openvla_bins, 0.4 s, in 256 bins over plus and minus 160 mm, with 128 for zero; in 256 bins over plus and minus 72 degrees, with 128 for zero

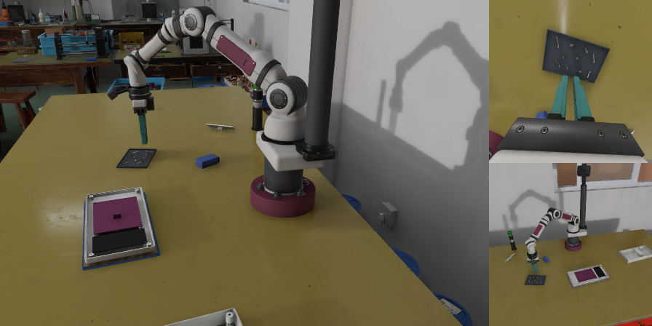R -322 -77 1329, 0 91 41, -16 -40 90, 11. Camera 1303, 0 -91 -41

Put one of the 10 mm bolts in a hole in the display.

124 130 132 129 77 103 47
